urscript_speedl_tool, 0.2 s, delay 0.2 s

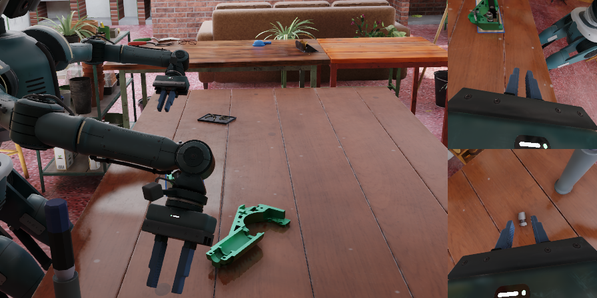R -108 520 807, -25 82 -52, -91 0 42, 36. L -208 503 1809, -23 57 -79, -96 0 28, 15. Base. Camera 591, -1 34 94, 100 2 0

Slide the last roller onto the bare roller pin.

speedl(in_tool([-0.047, -0.008, 0.074, -0.02, -0.04, 0.06]), a=5) # right
rq_move(172) # right
speedl(in_tool([0.000, 0.000, 0.000, 0.00, 0.00, 0.00]), a=5) # left
rq_move(221) # left
set_base([0.000, 0.000, 0.00])
